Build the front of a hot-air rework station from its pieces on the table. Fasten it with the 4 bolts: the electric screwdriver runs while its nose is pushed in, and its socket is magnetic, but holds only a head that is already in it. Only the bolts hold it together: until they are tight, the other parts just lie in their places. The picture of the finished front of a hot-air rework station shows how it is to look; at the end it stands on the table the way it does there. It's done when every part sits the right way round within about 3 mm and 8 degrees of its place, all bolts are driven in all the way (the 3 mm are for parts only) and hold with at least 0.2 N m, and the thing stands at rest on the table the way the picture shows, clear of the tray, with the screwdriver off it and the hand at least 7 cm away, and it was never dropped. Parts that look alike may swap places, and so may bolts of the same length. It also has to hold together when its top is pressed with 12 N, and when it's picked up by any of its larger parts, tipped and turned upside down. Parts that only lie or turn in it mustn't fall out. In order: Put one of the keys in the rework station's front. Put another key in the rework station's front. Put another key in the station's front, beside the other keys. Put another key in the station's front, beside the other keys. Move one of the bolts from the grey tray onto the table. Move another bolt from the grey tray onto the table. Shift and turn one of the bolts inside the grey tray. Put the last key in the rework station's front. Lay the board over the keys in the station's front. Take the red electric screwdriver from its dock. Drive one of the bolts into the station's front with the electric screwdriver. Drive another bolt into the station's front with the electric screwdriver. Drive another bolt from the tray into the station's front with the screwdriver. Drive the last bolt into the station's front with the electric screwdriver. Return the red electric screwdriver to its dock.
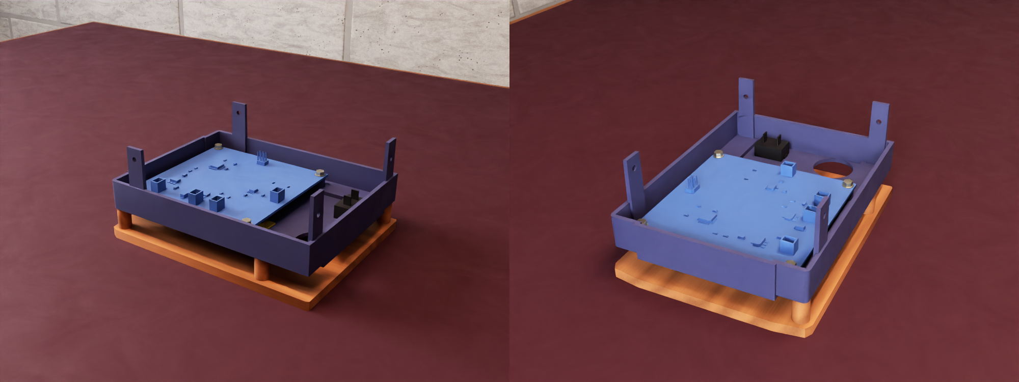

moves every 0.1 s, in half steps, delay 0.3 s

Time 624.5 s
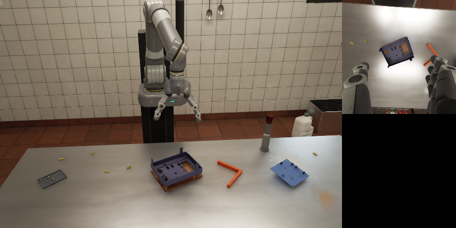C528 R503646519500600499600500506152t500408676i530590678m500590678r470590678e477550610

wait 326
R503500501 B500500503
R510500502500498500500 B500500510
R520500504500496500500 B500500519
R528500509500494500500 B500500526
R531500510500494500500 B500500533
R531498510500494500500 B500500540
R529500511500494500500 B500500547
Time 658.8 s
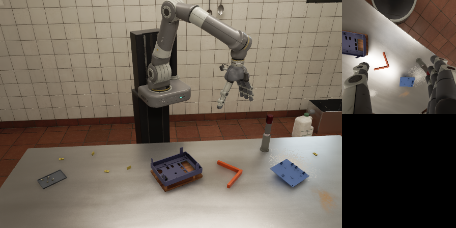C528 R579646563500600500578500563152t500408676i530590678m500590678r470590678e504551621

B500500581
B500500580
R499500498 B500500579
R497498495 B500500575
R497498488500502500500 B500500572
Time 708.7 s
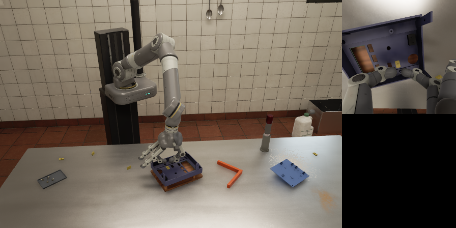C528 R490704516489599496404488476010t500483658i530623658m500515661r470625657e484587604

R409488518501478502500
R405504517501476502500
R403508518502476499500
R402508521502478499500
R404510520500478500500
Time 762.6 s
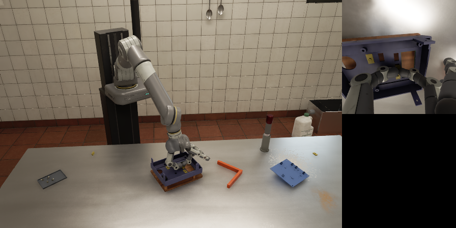C528 R509714515519598499591483537000t500487658i530615664m500509660r470620661e448588580

R496500502
R496500502
R496500502
hold
R498500501501500502500
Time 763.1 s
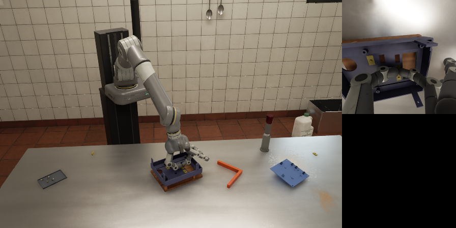C528 R508714516519598499592483536000t500487658i530615664m500509660r470620661e448588580

R499502498503500505500
R501502497503500507500
R502504499504500509500
R504502498505500511500
R504502498504500509500
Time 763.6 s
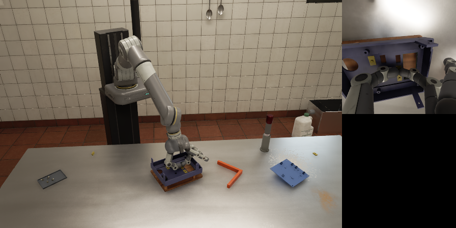C528 R508715515516599500592485536000t500487658i530615664m500509660r470620661e449589580

R504502498503500507500
hold
hold
hold
hold
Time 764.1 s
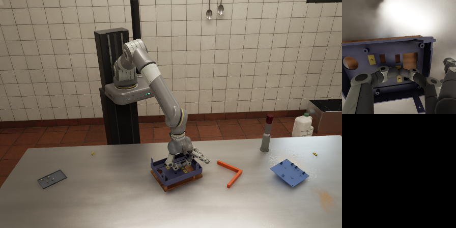C528 R508715515509600504593491536000t500487658i530615664m500509660r470620661e454592580

hold
Rt500501500m500498499
Rt500501500m500499500
Rt500499500m500501500
Rt500497500m500503500
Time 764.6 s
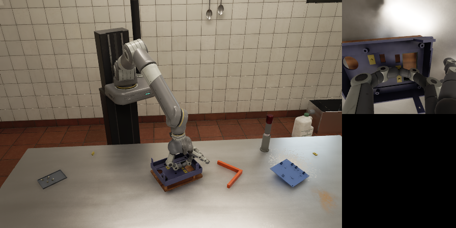C528 R508715515509600504593491536000t500487658i530615664m500509660r470620661e454592580

Rt500498500i500504497m500504500r500502498
Ri500506495m500503500r500503497
Rt500498500i500507494m500503500r500504496
Ri500506496
R500498500t500497500i500504497m500503500r500502498
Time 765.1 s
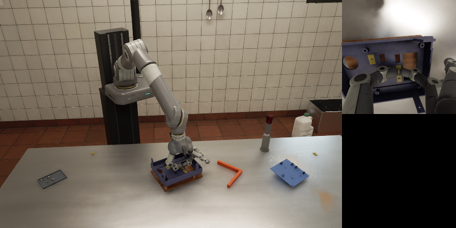C528 R508715515509600504593491536004t500486658i530618662m500512660r470621660e454592580

R500494500
R500492500
R500492500
R500494500r500501500
hold
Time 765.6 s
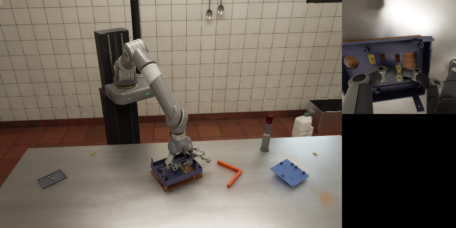C528 R508714515509600504593491536010t500483658i530624657m500516660r470624657e454591580

hold
hold
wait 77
R500492500
R500474500
R495456503
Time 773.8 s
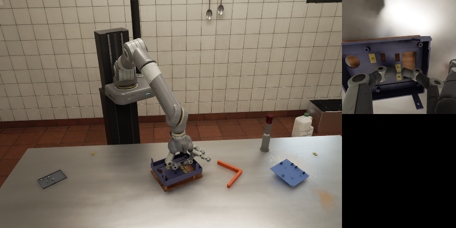C528 R508713515509600504593491536010t500482658i530624657m500516661r470625657e454591580

R483444506
R461440511501504502500t500498500m500501500
R435448521501508502500
R419456529501510502500t500497500m500502500
R412462529501510502500
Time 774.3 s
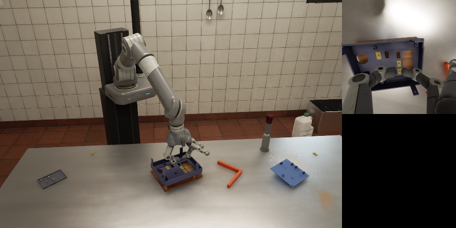C528 R504701516508600503593491535011t500482658i530624657m500516661r470625657e450583585

R410472530502510504500t500497500m500503500
R408490529502512504500
R405506528502512504500t500497500m500503500
R407514527502512504500
R407514527499512503500t500497500m500503500
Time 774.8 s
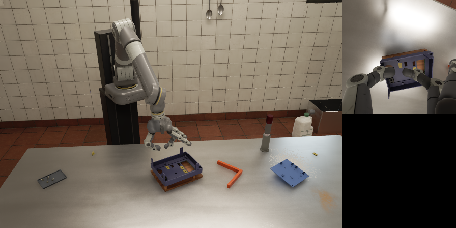C528 R480693525507600502597493525017t500478658i530624657m500519661r470625657e438568596

R407514527499510503500t500498500
R405514528501510502500t500497500m500503500
R403516529502512504500
R404516531500512504500t500497500m500503499
R409516531499510503500
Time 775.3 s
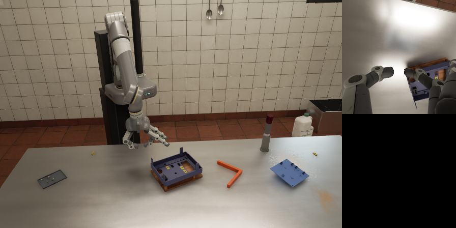C528 R453697533505600501599495514024t500475658i530624657m500523661r470625657e428562602

R408516529501512502500t500497500m500503500
R405516528501512502500m500502500
R405514528499510503500t500497500m500502500
R404514531500512504500
R404514531502512504500m500502500
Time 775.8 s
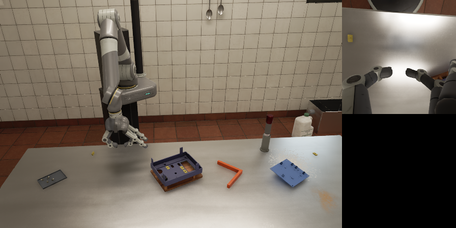C528 R426702541503600500600497503031t500472658i530624657m500526660r470625657e419559606

R408514529501512502500
R408514529499512503500
R411514528499510503500
R425520523501508502500
R446530516501506502500
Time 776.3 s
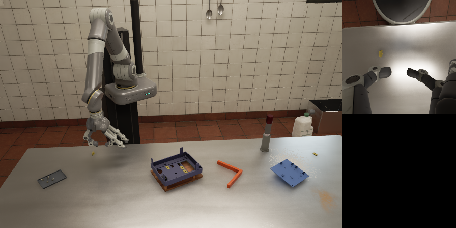C528 R400705549501600500600499492035t500470658i530624657m500529660r470625657e409558609

R469534510499504503500
R489532505
R498524501t500499500
R500512500
hold
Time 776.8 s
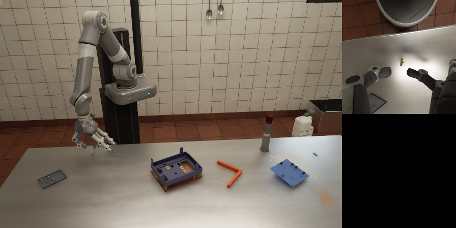C528 R387713553500600499599500487035t500470658i530624657m500529660r470625657e403562606

hold
hold
hold
hold
hold
hold
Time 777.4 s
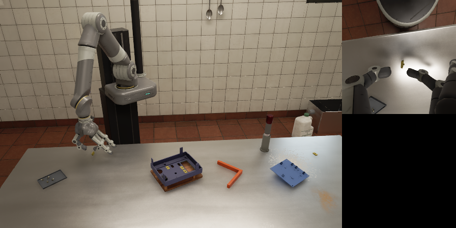C528 R387715553500600499599500487036t500469657i530624657m500529660r470625657e403563605

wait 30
R501502502
R502510504500502500500
R503518505
R502518504
R501514502
R498512501
R498512501
R498508501
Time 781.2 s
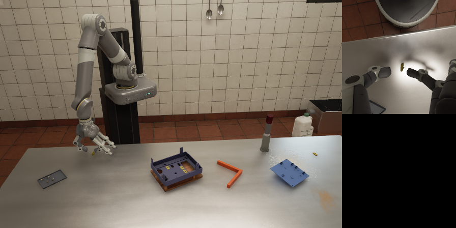C528 R387719554500600499599500486036t500469657i530624657m500529660r470625657e402564603

R496504502
R495502503
R492500502
R494500501
R494500501
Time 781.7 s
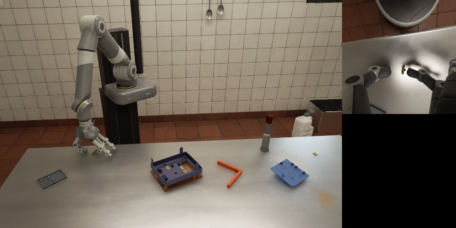C528 R386721555500600499599500486036t500469657i530624657m500529660r470625657e401566602

R494498501
R494494501
R498488501
R502484499t500504500m500495500e511492506
R506486499501500497500t500503499i500499501m500496498r500499501
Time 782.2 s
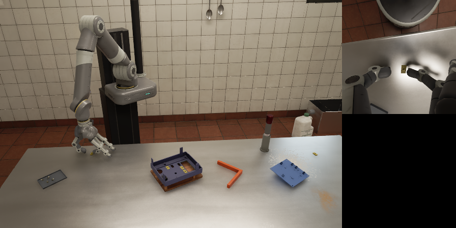C528 R385720555500600499599500486036t500469657i530624657m500529660r470625657e400565602

R511488499499500494500t500507497i500493505m500489495r500495504
R513492499498500492500t500513495i500493506m500481491r500493506
R512494501499500489500t500513495i500492506m500481491r500493506
R511496499500500491500t500514494i500492506m500482491r500492506
R506498499499502494500t500513495i500492506m500485494r500492506
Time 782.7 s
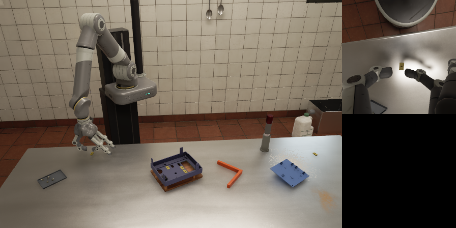C528 R387717555504600499599496486017t500476655i530619661m500517655r470621661e400563605

Rt500512496i500492505m500488496r500492506
Rt500512496i500492505m500487496r500492505
Rt500497505i500515489m500509508r500511492
Rr500516487
Rt500496503
